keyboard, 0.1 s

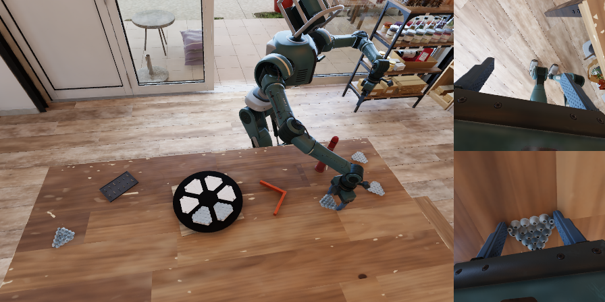R 535 968 564, 0 100 1, 20 1 -98, 77. L 824 831 1158, 0 100 0, -64 0 -76, 110. Base. Camera 983, 3 75 66, 100 -4 0

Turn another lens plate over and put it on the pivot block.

R> x4 L> r1 s1
